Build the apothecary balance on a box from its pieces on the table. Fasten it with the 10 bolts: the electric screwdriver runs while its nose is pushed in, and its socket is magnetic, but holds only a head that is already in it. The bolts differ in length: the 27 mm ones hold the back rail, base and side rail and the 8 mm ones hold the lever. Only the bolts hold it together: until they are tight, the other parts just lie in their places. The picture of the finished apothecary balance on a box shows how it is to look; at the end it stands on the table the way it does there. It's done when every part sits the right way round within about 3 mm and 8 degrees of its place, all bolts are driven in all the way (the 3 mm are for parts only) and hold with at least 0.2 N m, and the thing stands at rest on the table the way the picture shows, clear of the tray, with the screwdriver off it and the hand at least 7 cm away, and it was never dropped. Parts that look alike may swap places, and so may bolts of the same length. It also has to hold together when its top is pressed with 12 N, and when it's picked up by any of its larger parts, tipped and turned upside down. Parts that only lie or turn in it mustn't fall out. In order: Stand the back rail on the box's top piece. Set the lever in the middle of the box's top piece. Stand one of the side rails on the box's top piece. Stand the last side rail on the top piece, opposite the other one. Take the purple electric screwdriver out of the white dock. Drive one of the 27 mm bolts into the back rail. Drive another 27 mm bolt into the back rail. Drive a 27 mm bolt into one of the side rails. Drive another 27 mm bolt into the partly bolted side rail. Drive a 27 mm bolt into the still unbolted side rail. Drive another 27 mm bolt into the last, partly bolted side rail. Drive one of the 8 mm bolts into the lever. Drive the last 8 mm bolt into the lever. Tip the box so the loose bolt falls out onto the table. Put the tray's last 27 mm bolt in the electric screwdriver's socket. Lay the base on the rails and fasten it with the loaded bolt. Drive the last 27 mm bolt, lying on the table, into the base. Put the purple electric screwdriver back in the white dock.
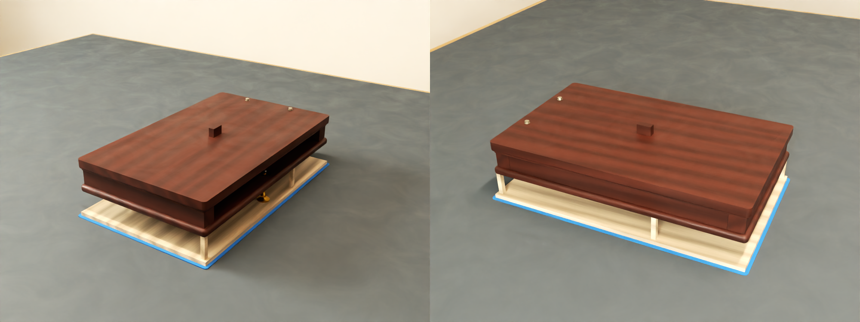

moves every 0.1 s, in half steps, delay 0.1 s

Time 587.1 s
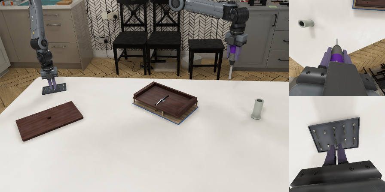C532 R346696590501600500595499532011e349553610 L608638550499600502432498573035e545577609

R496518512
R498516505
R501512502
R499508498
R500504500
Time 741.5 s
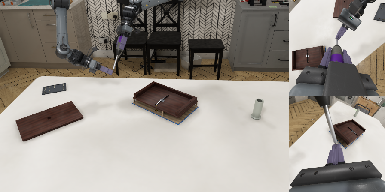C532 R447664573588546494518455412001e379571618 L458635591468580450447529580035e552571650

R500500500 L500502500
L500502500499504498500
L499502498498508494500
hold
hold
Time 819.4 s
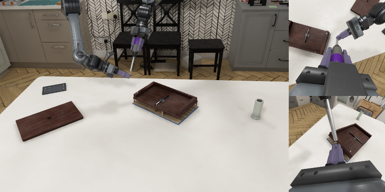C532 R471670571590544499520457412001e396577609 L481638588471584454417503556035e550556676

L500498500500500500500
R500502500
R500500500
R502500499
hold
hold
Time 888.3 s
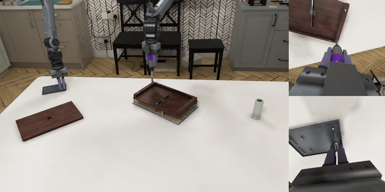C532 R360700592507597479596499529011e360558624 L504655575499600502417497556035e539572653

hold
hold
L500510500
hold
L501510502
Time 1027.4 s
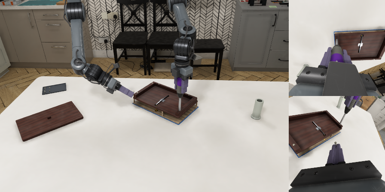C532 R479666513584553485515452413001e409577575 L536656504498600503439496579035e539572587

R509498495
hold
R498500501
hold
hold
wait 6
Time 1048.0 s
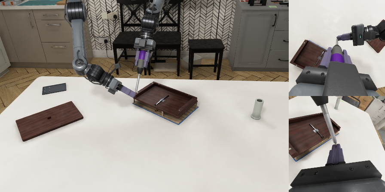C532 R481665511584552484512453413001e411577573 L490635530476583450407494535035e522576645

L497504499
L497502497
L499502496
L501502497
L501502497
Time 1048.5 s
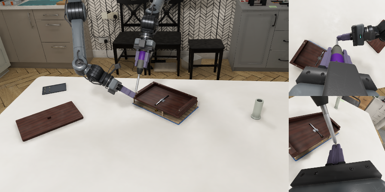C532 R481666511584552484512453413001e411577573 L489635529476583450406494535035e522576645

L499504498
hold
hold
L499502498
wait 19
L500498500
L500496500
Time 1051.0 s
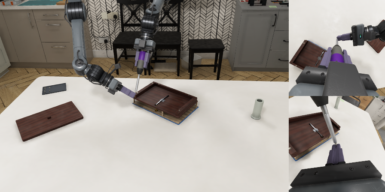C532 R481666511584552484512453412001e411577573 L489635529476583450406494535035e522576645

L500498500
hold
L497502499
L497504499
L499504496
hold
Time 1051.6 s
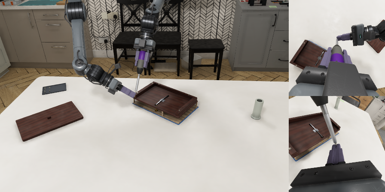C532 R481666511584552484512453413001e411577573 L489635530476583449406494535035e522576645

L500502496
L501504497
L501504497499506496500
L500502500498508494500
L500502500501494504500
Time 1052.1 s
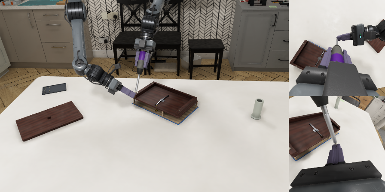C532 R481666511584552484512453412001e411577573 L489635529476583450407495537035e523576645

L499502498504482511500
L499504496502492506500
L499504496499506496500
L501504497
L499504498499502498500
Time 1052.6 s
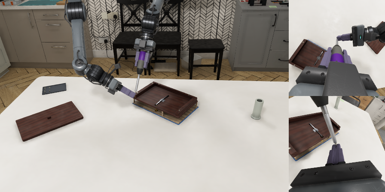C532 R481666511584552484512453413001e411577573 L489635529475583450406493534035e522576645

hold
hold
hold
hold
R501498502
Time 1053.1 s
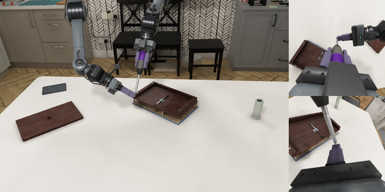C532 R481666511584552484512453413000e411577573 L489636529475583450407493535035e522576645

hold
hold
hold
hold
hold
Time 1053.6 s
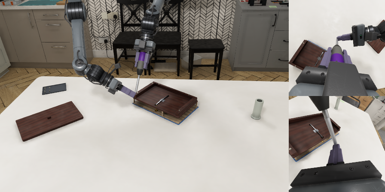C532 R481665511584552484512453413000e411577573 L489636529476583450406494535035e522576644

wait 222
R500500500500500500514
R498498501500500500506
R492496501500500500510
R484492502
R476488505500500500508
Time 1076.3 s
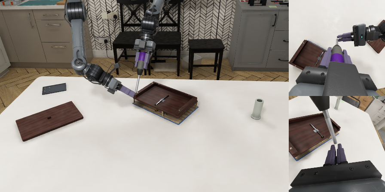C532 R480665512584552484513453413014e410577574 L489636529476583450406494535035e522576644

R474484506
R475482508500500500503
R478484504
R484490502
R491496499
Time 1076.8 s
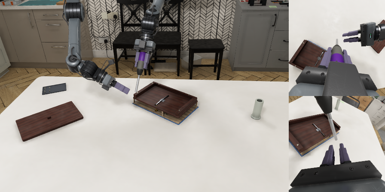C532 R473660513584552484513453413020e407578580 L489636529476583450406494535035e522576644

hold
hold
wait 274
R496500501
R487502510499496503500
R469506519498490505500
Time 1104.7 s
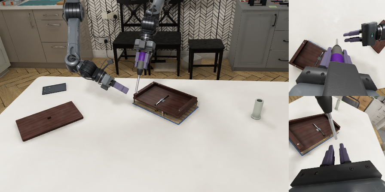C532 R472660513584552484512453413020e406578581 L489636529476583450406494535035e522576644

R451510528497484508500 L500498500
R432512535496480512503
R420512544495474515500
R414512550493472516500
R416510550492472514500
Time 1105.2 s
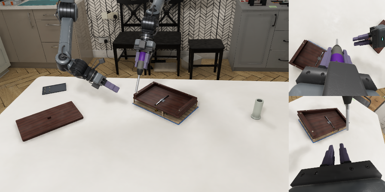C532 R457663522580559496531452418020e396578583 L489636529476583450406494535035e522576644

R417512552495472515497
R413516547495472515500
R410516546495472515500
R410516544495472515500e444480498
R412516543495472515500
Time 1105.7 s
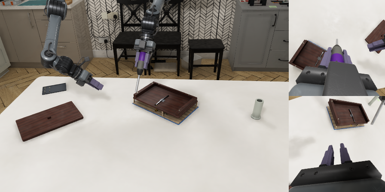C532 R433667536570571512558454433023e381575585 L489636529476583450406494535035e522576644

R411514541495472515500e446476499
R410512544493472516500
R405512543494472517500
R405514548496472517500
R408514544495472515503
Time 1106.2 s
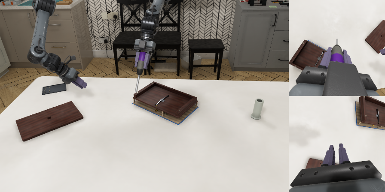C532 R407671548553581525580462454017e367568587 L489636529476583450406494535035e522576644

R409516546495472515497
R408518544493472516500
R406518545493472516500
R409516546493472516500
R410516544494472517493
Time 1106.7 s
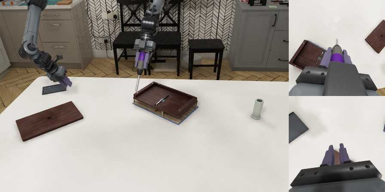C532 R381675561533589532594472480020e357562591 L489636529476583450406494535035e522576644

R408516540496472517500
R406514541495472515500
R404510546493472516500
R407510547493472516500
R411514541493474516500
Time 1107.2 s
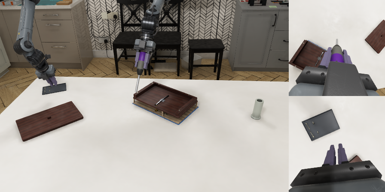C532 R355679573510594533599487507013e348554596 L489636529476583450406494535035e522576644

R421522533494478513503
R435534527495482510500
R456542519497486508500
R479546508498492505495
R496542500499496503500
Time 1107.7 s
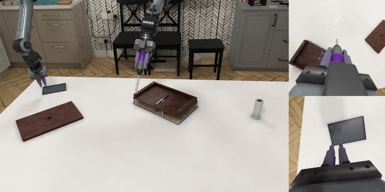C532 R335686582494596529596498527016e347553597 L489636529476583450406494535035e522576644

R502532499
R502518499501500502505
hold
hold
R498500501
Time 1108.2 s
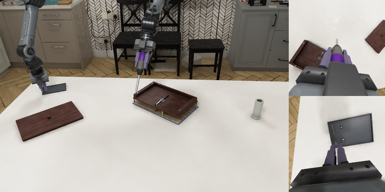C532 R335694582492595529596499529011e353559594 L489636529476583450406494535035e522576644

hold
hold
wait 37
R498502507
R495506515
R492510523
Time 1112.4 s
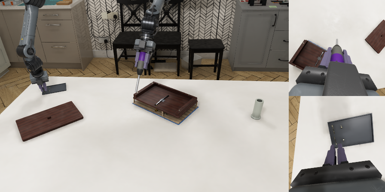C532 R335694582492595529596499529011e353559594 L489636529476583450406494535035e522576644

R490514523
R493516516
R500516504
R501512497
R500508500
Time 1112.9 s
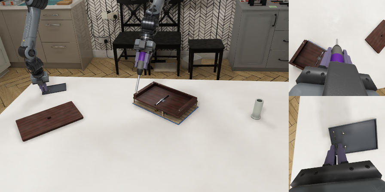C532 R333698587492595529596499529011e357562593 L489636529476583450406494535035e522576644

R501504502
hold
R504500500
R505500502
hold
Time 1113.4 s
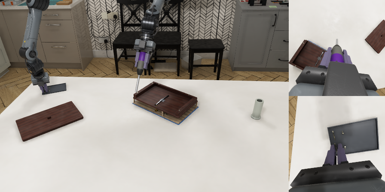C532 R333699587492595529596499529011e358563592 L489636529476583450406494535035e522576644

R496500501
R495500504
R497500510
R498502511
R500504504
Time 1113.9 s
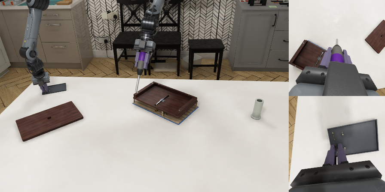C532 R333699589492595529596499529011e358563593 L489636529476583450406494535035e522576644

R499504498
R499504498
R500502500
hold
hold
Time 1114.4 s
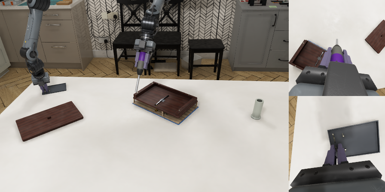C532 R333700589492595529596499529011e359564592 L489636529476583450406494535035e522576644

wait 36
R500498500500500500489
hold
hold
hold
hold
